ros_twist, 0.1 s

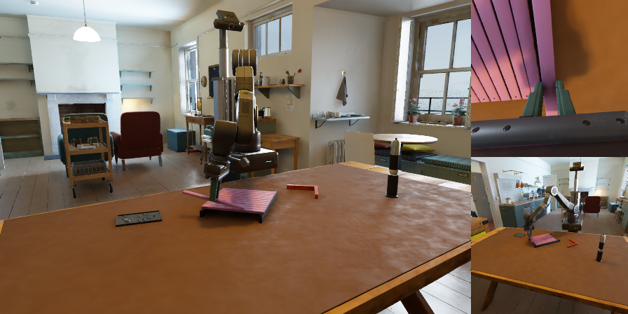R 519 -437 79, -13 -12 -98, 67 -74 0, 19. Base. Camera 1463 -921 415, -84 51 -19, 52 85 -1

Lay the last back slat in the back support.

twist: {linear: {x: 0.041, y: 0.039, z: -0.012}, angular: {x: 0.00, y: 0.00, z: 0.00}}
gripper: {position: 0.000}
cmd_vel: {linear: {x: 0.000, y: 0.000}, angular: {z: 0.00}}
